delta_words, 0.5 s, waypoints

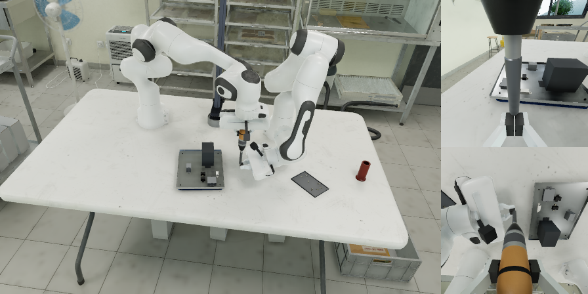R 123 810 1180, -1 99 16, -100 -1 -4, 35. L 133 987 1182, -96 23 -14, -14 0 99, 1. Camera 1075, 2 60 80, 100 -4 0

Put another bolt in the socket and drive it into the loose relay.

R near 1 cw 22 close 35 L up 1 tipaway 0 close 1
